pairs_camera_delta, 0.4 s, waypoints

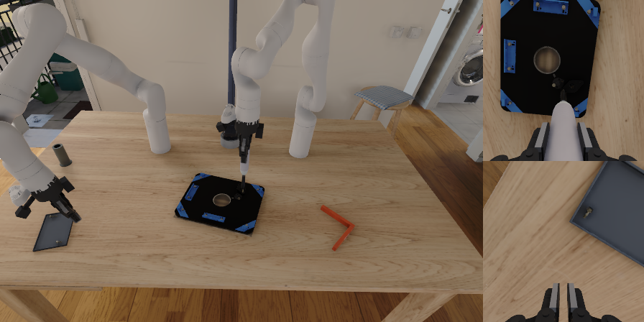R -527 169 831, 22 75 63, -69 -33 64, 8. L 12 -24 905, -4 77 64, 16 -63 76, 30. Camera 783, 4 -77 -64

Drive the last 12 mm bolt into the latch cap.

R: position x=-39 y=+22 z=-14 rotation rx=+4.9 ry=+14.5 rz=+21.0 grip=+1 | L: position x=+0 y=-1 z=+0 grip=-29
